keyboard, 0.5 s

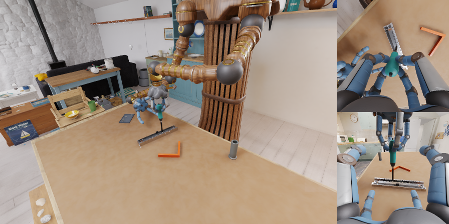R -187 578 1081, 63 0 -77, -54 71 -45, 189, tips 0 -104 179, 104 0 179, 0 104 179, -105 0 179. L -95 513 971, -1 99 12, 82 7 -56, 28, tips 0 23 177, 23 -1 179, 0 -25 179, -25 -1 176. Base. Camera 737, -4 49 87, 100 7 0

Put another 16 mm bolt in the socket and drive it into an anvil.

R> d14 s16 x29 thumb 0 13 0 index -15 0 0 middle 0 -17 0 ring 15 0 0 L> x15
